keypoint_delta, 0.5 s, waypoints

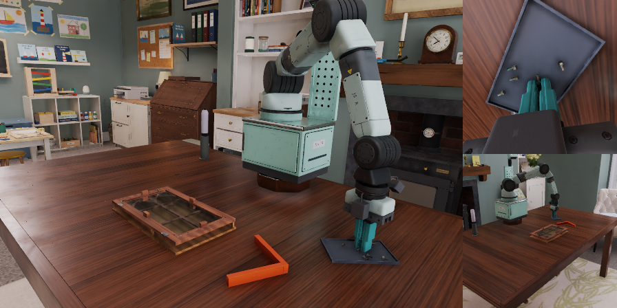R 320 380 679, 0 100 0, -61 0 79, 6. Camera 395, 1 25 97, 100 -3 0

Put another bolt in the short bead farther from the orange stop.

R498482500496500505504500495
